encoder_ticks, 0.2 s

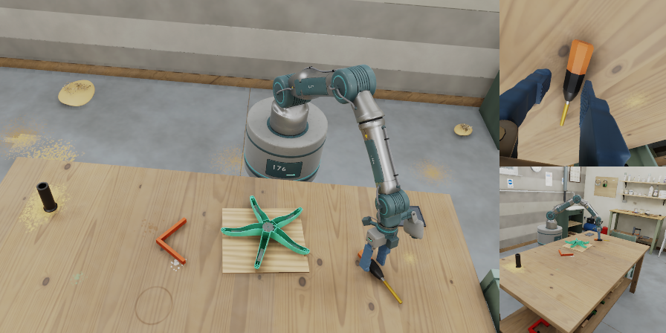R joints -28 48 85 0 37 -2, 627 314 40, 15 8 -99, -50 87 -1, 52. Torso joints 110. Base. Camera 1503 -129 1283, -71 -1 -70, -6 100 6
1733,2598,3016,2051,2465,2022,52,110,0,0,2048

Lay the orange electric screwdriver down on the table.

1733,2582,3014,2051,2484,2022,52,110,0,0,2048
